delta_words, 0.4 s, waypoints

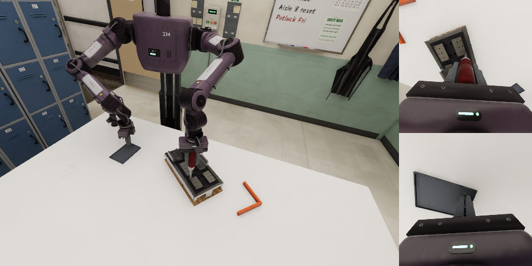R -353 727 802, 0 100 -1, 5 1 100, 2. L 16 567 535, 0 100 -1, -99 0 -16, 33. Base. Camera 753, 5 61 79, 100 -9 0

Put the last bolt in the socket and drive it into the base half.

R right 20 up 27 near 14 tipnear 7 ccw 18 tipright 7 close 2 L left 9 up 24 away 5 cw 3 close 10 B500500500
